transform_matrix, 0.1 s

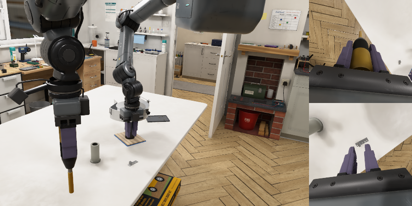R 224 -234 138, 0 0 -100, -92 -40 0, 22. L 380 290 363, -1 0 -100, 27 -96 0, 36. Base. Camera 264 802 652, -12 -94 -33, -99 11 6
right matrix: 0.400 -0.917 0.002 0.224 -0.917 -0.400 -0.002 -0.234 0.003 -0.001 -1.000 0.138; gripper: 0.022
left matrix: 0.963 0.268 -0.007 0.380 0.268 -0.963 0.000 0.290 -0.006 -0.002 -1.000 0.363; gripper: 0.036
base: 0.000 0.000 0.000

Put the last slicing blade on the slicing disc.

right matrix: 0.566 -0.824 0.003 0.223 -0.824 -0.566 -0.002 -0.210 0.003 -0.002 -1.000 0.102
left matrix: 0.964 0.267 -0.006 0.380 0.267 -0.964 -0.001 0.290 -0.006 -0.001 -1.000 0.364; gripper: 0.027
